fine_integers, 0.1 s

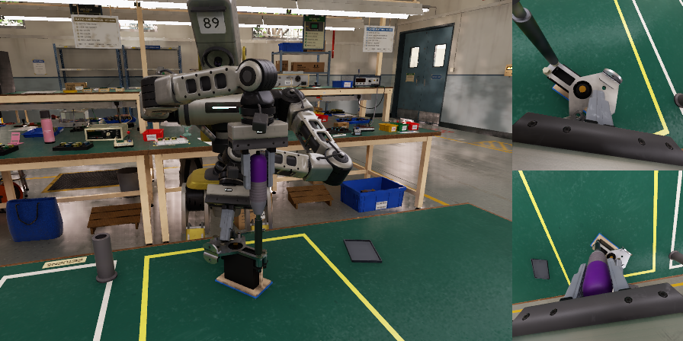R 528 58 1022, 1 0 -100, 17 -98 0, 36. L 454 -13 865, 57 -17 -81, -28 -96 0, 0. Base. Camera 1174 -16 1234, -95 10 -28, 11 99 -1
52833,5796,102216,-31257,-2729,-110,3564,45353,-1299,86525,28728,-4082,9426,0,0,0,0

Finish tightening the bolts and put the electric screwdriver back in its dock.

52934,5860,102103,-31260,-2747,-99,2591,45377,-1086,85638,28896,-4063,9209,0,0,-2,2
